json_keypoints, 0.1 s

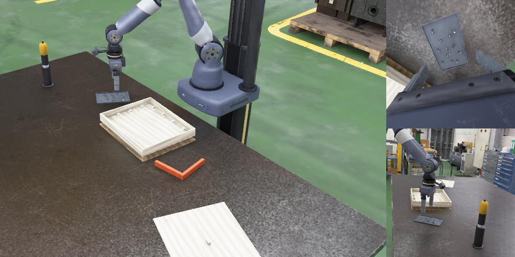R 421 -220 82, 0 0 -100, -50 -86 0, 110. Base. Camera 1514 1369 1062, -60 -59 -54, -73 68 5
{"arm": {"points": [420.4, -219.5, 202.5, 453.2, -163.4, 82.5, 387.9, -275.7, 82.4]}, "base": [0.0, 0.0, 0.000]}

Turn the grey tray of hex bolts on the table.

{"arm": {"points": [421.7, -220.1, 197.1, 454.5, -163.9, 77.1, 389.2, -276.2, 77.0]}, "base": [0.0, 0.2, 0.000]}
